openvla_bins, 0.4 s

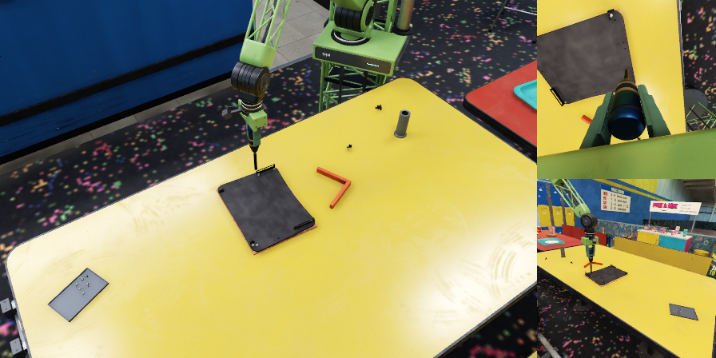R -47 -125 1514, 2 68 73, -46 -64 61, 36. Base. Camera 1971, -3 -68 -73

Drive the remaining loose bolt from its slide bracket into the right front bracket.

132 129 131 128 128 128 0 128 128 128
